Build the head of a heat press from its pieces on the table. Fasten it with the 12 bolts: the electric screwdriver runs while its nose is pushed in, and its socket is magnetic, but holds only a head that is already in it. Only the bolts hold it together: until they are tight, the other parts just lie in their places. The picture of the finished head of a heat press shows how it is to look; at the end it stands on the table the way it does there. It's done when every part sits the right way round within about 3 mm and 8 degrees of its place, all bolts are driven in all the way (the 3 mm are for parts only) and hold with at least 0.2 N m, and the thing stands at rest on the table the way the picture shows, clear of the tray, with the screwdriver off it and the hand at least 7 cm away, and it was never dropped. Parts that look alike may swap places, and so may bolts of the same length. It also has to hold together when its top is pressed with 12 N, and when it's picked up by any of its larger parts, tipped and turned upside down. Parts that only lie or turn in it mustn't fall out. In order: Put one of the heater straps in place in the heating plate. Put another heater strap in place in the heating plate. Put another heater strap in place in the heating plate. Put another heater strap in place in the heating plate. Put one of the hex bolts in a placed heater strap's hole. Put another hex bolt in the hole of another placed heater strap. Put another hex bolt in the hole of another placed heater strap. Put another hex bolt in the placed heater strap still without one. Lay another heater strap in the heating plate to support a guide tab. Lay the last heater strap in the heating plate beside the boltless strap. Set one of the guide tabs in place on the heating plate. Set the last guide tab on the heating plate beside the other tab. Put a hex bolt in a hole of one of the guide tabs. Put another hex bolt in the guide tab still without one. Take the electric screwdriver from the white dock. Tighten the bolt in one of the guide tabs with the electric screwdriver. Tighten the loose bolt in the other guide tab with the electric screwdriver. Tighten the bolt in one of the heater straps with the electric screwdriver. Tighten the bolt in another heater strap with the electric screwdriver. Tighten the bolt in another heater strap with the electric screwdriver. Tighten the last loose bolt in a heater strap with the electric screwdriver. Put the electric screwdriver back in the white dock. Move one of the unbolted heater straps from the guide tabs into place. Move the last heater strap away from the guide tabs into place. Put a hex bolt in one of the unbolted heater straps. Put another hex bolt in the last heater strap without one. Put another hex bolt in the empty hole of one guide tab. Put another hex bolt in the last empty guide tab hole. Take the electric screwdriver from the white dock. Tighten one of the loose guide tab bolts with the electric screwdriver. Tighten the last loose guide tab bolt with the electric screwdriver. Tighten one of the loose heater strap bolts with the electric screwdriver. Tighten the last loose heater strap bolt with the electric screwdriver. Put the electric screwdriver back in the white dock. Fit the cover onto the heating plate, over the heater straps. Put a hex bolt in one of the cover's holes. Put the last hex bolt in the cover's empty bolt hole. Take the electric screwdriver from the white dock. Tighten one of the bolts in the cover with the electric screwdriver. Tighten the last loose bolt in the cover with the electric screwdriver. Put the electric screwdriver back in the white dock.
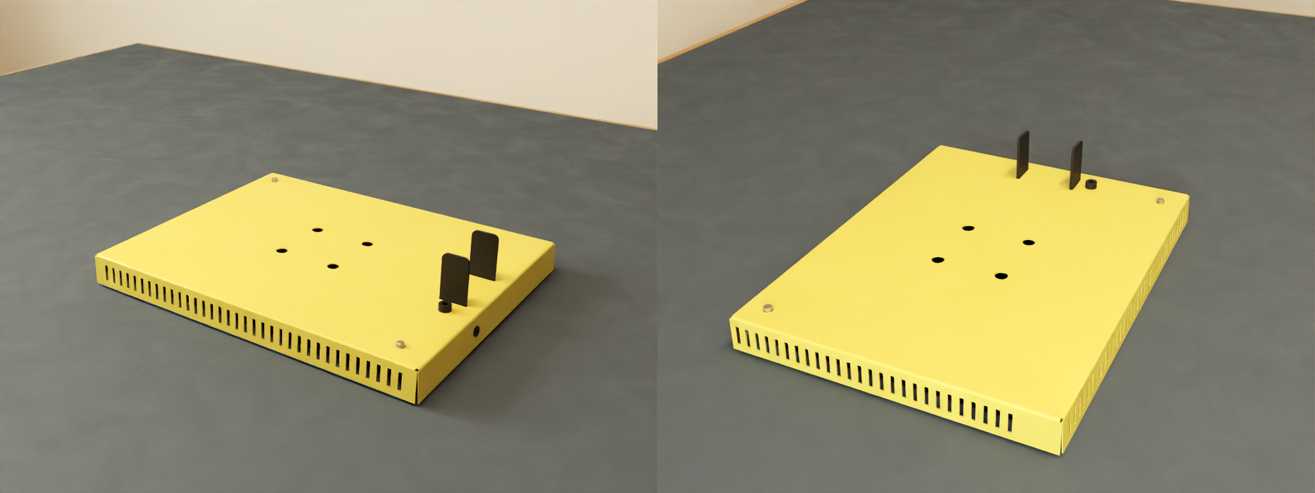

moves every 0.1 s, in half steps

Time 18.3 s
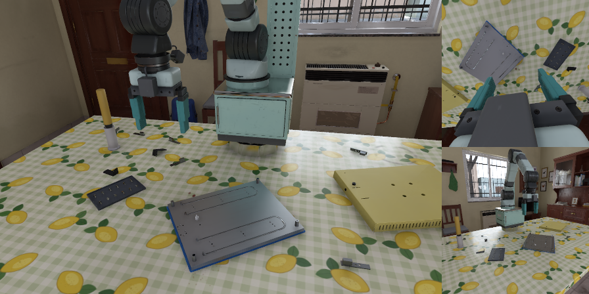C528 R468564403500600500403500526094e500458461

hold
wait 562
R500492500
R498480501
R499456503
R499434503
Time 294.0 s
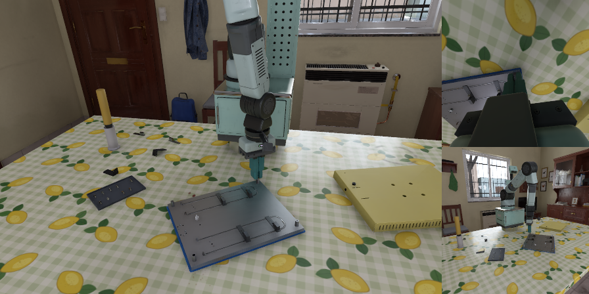C528 R525622439501600500593499537005e510483433

R500502500
R500502500500500500496
R500504500500500500497
hold
R500504500500500500508
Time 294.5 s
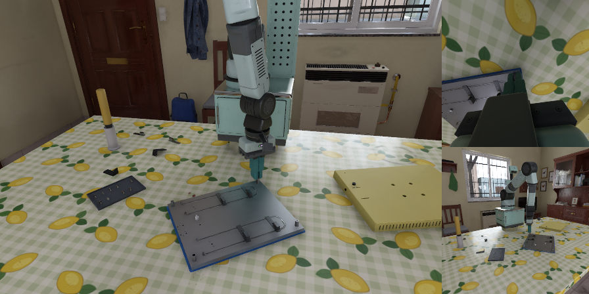C528 R525622439501600500593499537004e509483433

hold
hold
hold
hold
hold
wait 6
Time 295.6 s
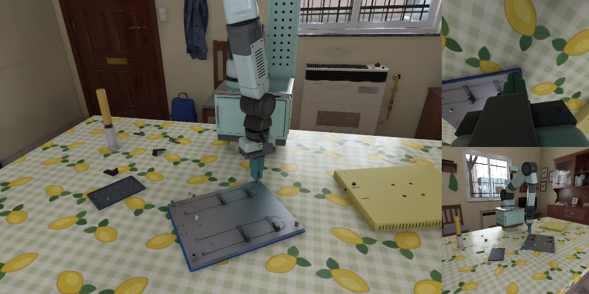C528 R525622439501600500593499537005e509483433

R500502500500500500490
R500500500
R500496500
R500490500
R500482500
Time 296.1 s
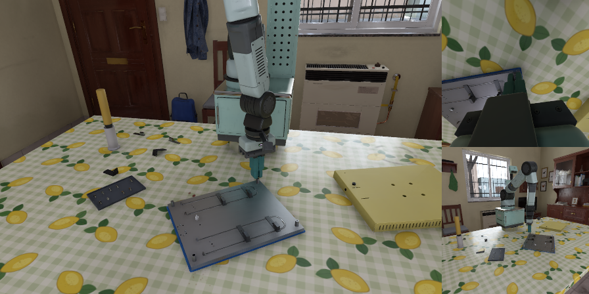C528 R525621439501600500593499537004e510482433

R502478490
R502478475
R505484452
R509492431
R510496408
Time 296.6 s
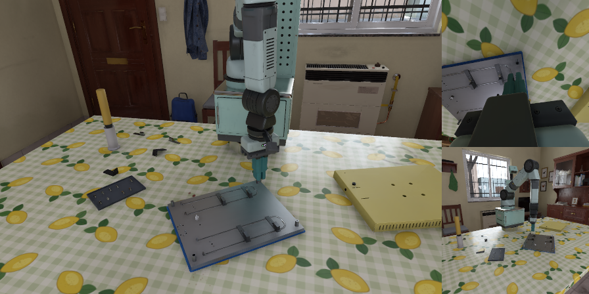C528 R526617428501600500593499537004e522477436

R510496395
R512496388499500503500
R510498389
R509502402
R507506416
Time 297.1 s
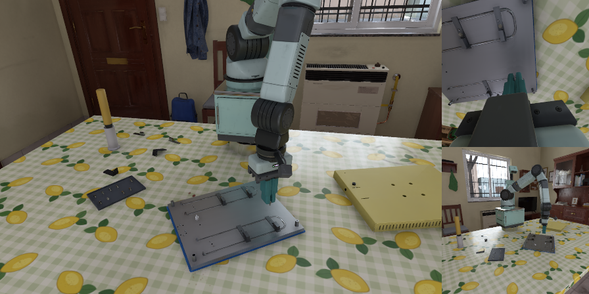C528 R529617401500600501593500537004e546484434

R505512441
R503514462
R501516482
R499514494
R499512498
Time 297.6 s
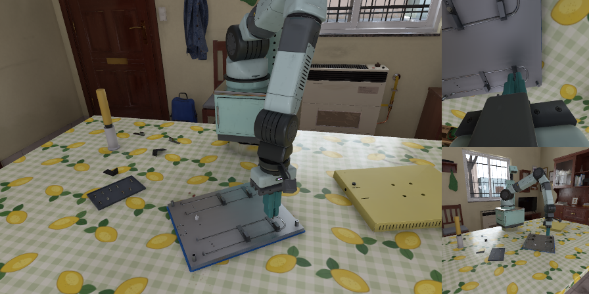C528 R529620394500600500593500537004e549491431

R500508500
hold
hold
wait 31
R500502500
R500504500
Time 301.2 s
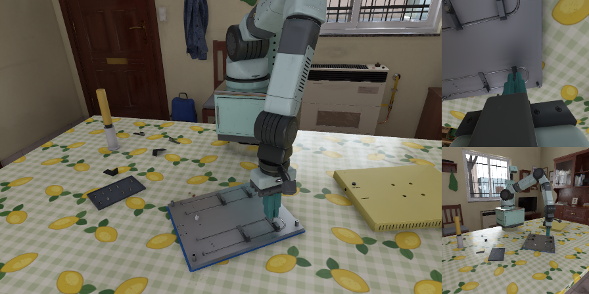C528 R529621394500600500593500537004e548492431

R500506500
R499508498
R499510498
R500510500
R500508500
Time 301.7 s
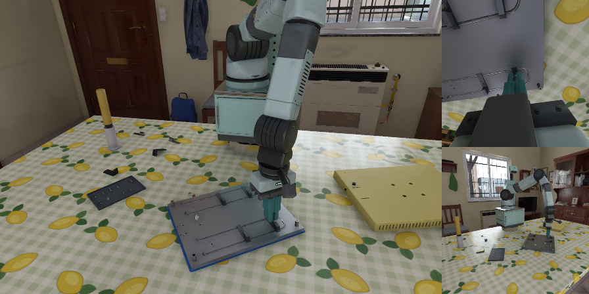C528 R529623394500600500593500537004e548493430

R498506501
hold
R497500499
R499500498
hold
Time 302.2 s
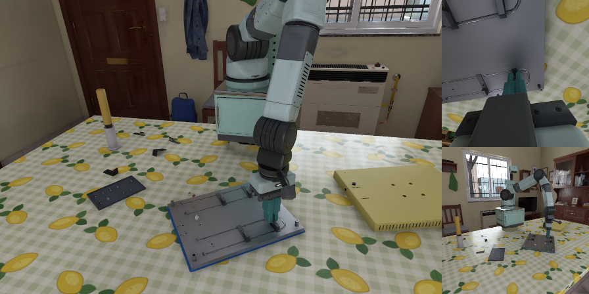C528 R529624394500600500593500537004e548494429

R498502501500500500500
hold
hold
hold
R498502501
R498504501
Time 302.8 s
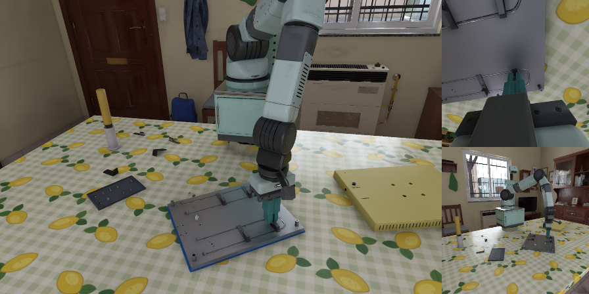C528 R529624394501600500593499538004e547494429

hold
hold
hold
hold
hold
hold
hold
R500502500
R500504500
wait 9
R500500500
hold
R500502500
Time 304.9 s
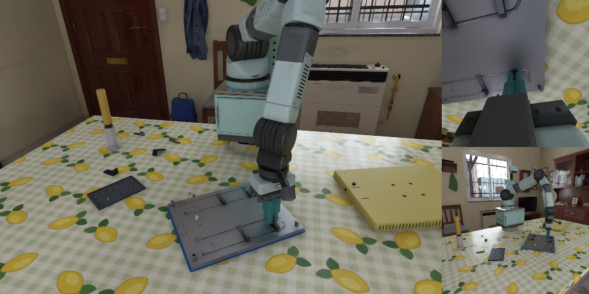C528 R529624394500600500593500537004e547494429

hold
R500504500
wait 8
R500504500500500500515
R500504500500500500506
hold
R500502500
hold
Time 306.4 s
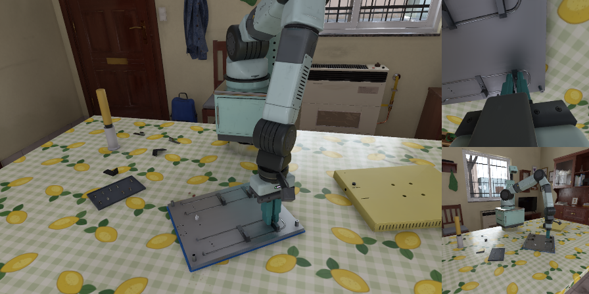C528 R529625394500600500593500537010e547495429

R500500500
hold
hold
hold
hold
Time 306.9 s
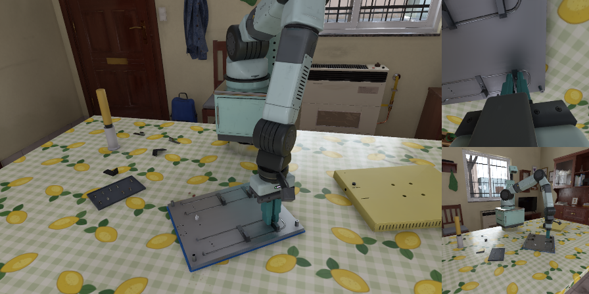C528 R529625394500600500593500537010e547495429

hold
hold
hold
hold
hold
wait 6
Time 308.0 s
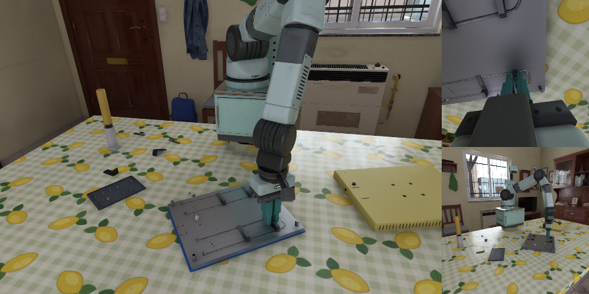C528 R529625394500600500593500537010e547495429

hold
hold
hold
hold
hold
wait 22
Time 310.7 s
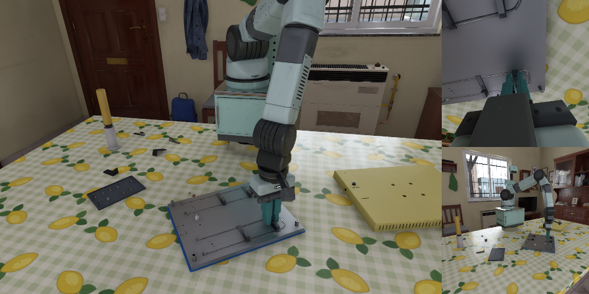C528 R529625394500600500593500537010e547495429

R500498500
R500494500
R501488502
R501478502
R494470501500496500500
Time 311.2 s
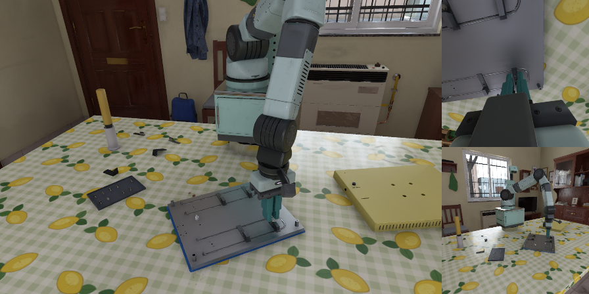C528 R529622394500600500593500538010e548493430

R484462498500486500500
R463458496501470502515
R439458496501450502500e447464508
R417462500502430504500
R402468502502416504500
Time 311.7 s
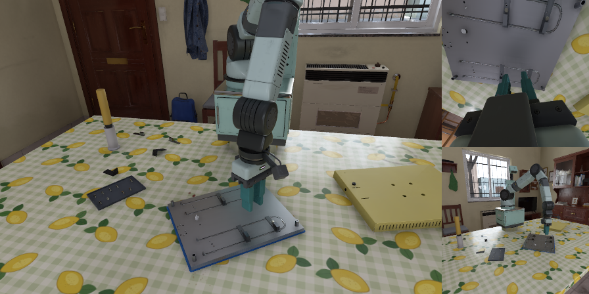C528 R515612394498600500569501572025e538485432

R393476506503406503500
R389484512506406504500
R387488517506404504500
R388492523506402504500
R389496527507404501500
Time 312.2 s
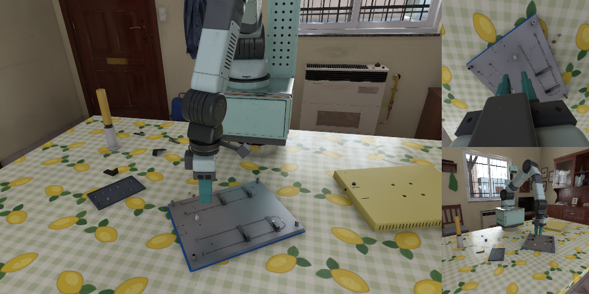C528 R487608398495600501492498600025e514480434

R395500534509404500500
R396504537511404500500
R399504543511404500500
R401504548511404500500
R402504554511404500500
